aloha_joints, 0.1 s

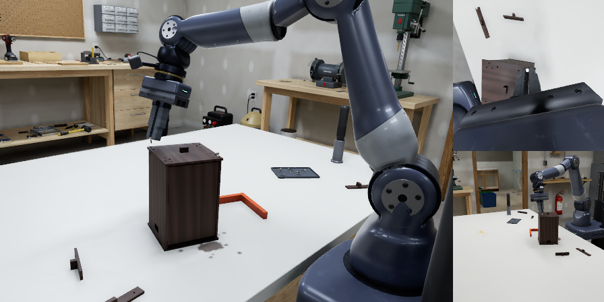R joints -16 32 68 18 77 -84, 532 207 226, -1 31 -95, 99 10 2, 6. Torso joints 405. Base. Camera -126 683 436, 65 -71 -29, -72 -69 6
[-0.281, 0.558, 1.182, 0.317, 1.335, -1.460, 0.05, 0.405, 0.000, 0.000, 0.000]

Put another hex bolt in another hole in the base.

[-0.281, 0.563, 1.192, 0.319, 1.321, -1.465, 0.00, 0.405, 0.000, 0.000, 0.000]
